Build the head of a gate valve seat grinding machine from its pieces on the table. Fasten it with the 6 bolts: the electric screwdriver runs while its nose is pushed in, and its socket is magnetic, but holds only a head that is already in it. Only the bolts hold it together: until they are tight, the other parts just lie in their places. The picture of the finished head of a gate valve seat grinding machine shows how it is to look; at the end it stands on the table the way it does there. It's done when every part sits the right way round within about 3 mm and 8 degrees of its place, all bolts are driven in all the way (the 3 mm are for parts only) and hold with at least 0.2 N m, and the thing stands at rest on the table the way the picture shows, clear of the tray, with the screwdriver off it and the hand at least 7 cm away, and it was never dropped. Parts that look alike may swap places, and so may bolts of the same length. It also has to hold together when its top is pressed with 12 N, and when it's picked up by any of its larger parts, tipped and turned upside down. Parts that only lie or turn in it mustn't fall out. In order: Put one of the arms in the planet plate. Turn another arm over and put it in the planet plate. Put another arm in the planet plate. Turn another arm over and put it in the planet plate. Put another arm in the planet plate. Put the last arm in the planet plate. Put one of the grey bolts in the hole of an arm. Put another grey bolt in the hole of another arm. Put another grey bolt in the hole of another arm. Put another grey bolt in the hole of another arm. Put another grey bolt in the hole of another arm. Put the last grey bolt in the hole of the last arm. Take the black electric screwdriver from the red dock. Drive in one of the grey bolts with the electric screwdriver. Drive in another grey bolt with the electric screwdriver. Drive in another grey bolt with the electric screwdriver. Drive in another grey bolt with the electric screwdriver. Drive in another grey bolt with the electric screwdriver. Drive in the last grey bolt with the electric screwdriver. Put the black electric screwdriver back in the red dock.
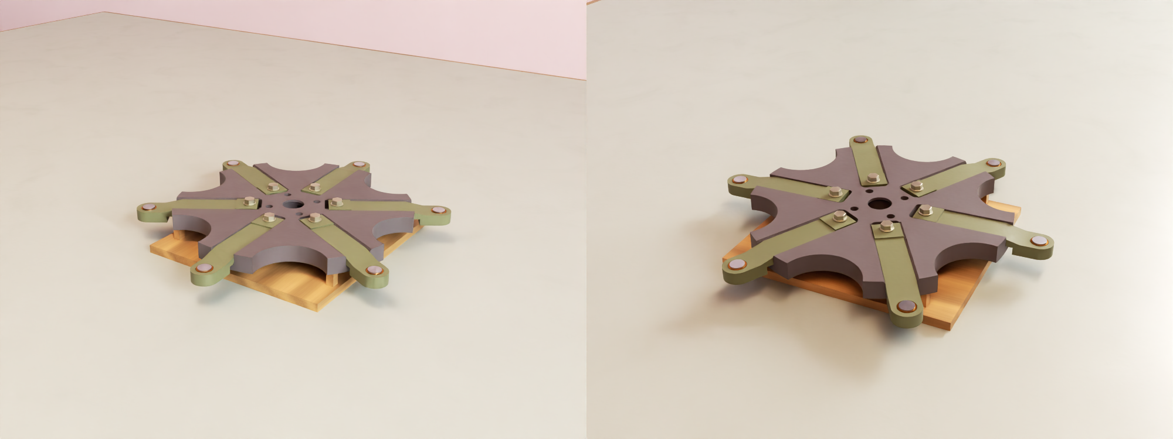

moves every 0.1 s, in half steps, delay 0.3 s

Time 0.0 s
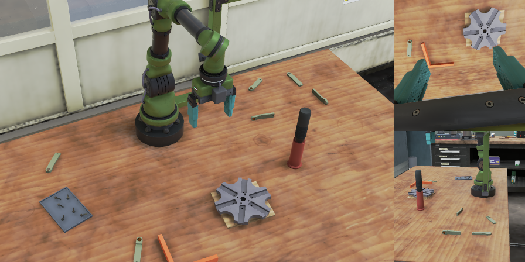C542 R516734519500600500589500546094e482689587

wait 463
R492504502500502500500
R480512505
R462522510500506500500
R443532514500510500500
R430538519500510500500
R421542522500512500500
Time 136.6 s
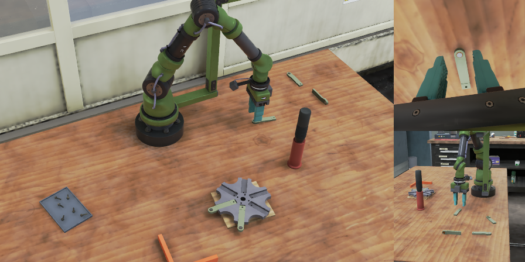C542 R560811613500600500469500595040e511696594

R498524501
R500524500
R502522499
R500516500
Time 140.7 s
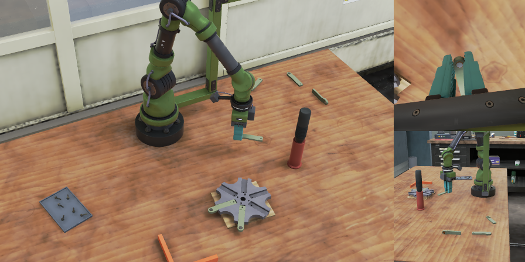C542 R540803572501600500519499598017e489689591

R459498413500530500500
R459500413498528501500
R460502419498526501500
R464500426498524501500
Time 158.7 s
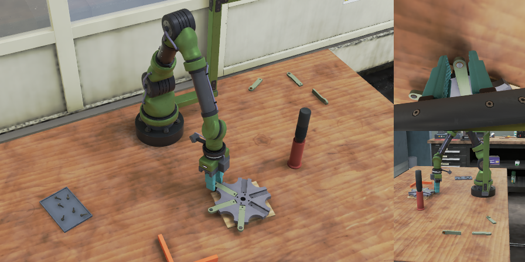C542 R523815533505600496559500581029e493695572

R511464535503486501500
R517472557504480500500
R522476575503472498500
R525476587503468498500
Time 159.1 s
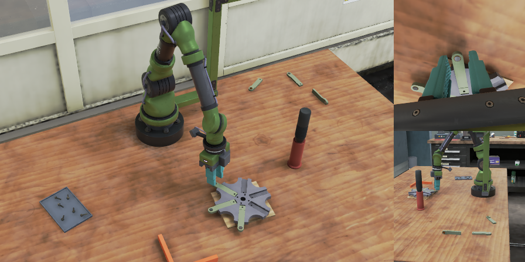C542 R524808536506600497557499582029e489692579

R528478592505466497500
R530480596505464497500
R530484596505464497500
R528488597504464495500
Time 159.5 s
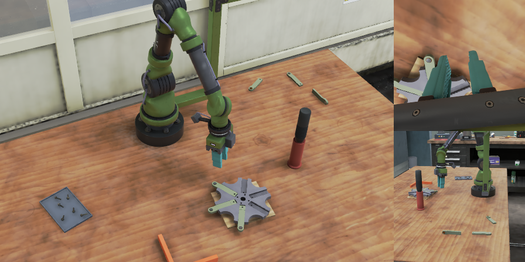C542 R529803552507600500538497593029e484689590

R528490597504466495500
R530492596504466495500
R531496598504464495500
R531498598505464493500
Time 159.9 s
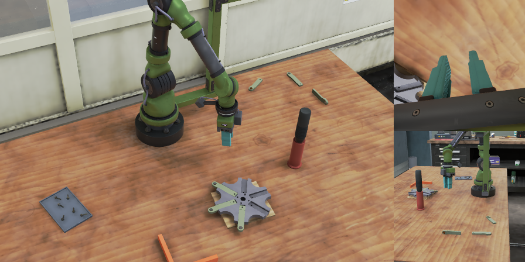C542 R535800573509599505512494599029e480688598

R529500599505466493500
R528500597505466493500
R530500596503466494500
R531502598503466494500
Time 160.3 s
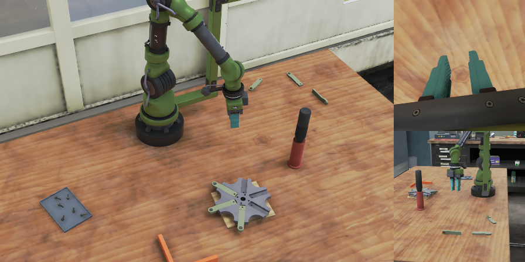C542 R541799594511599510485492599029e480688600

R531502598504466491521
R531504598504466491500
R531506598504466491500
R531508598504466491500
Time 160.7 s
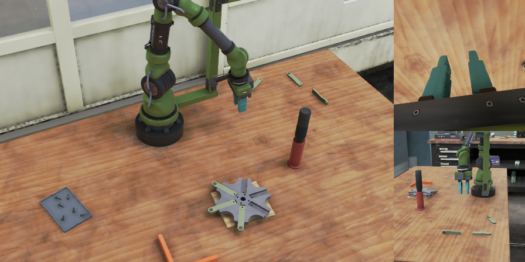C542 R547799615512598515460491591029e486688599

R531510598503466489500
R531512598503466489500
R530514596501466490500
R528514590501468490500e567528512
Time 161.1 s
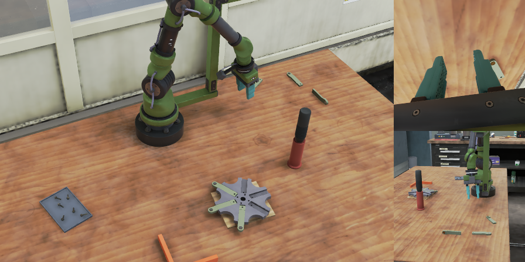C542 R553800636514597520437493578050e498691597

R523514577501474490500e561530506
R518514556502480492500
R511514535501488495500e534520503
R506516515501494497500
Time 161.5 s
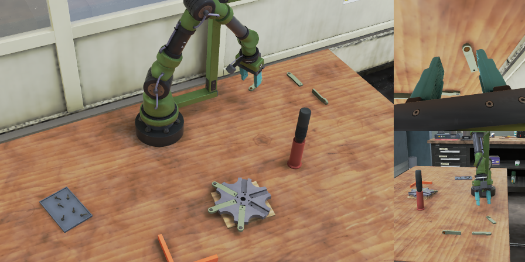C542 R559803656516596524420498560050e512697600

R504514502
hold
hold
R500500500
